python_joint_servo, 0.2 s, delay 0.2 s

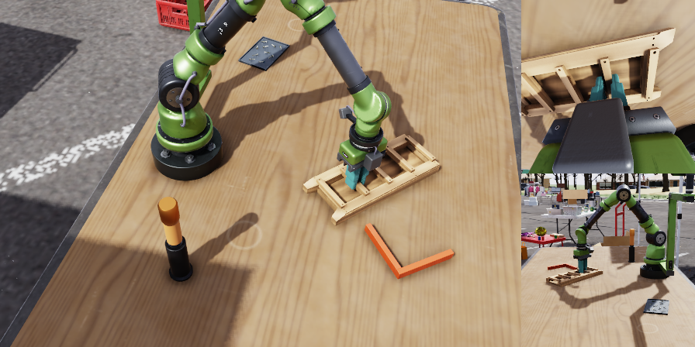R joints -22 34 -29 108 10 50 11, 409 -5 32, 0 0 -100, -70 -72 0, 15. Camera 374 -795 888, -16 65 -74, 97 24 1
arm.servo_j([-0.384, 0.602, -0.499, 1.883, 0.177, 0.879, 0.196])
arm.gripper.move(0.015)

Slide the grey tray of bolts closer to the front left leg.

arm.gripper.move(0.026)
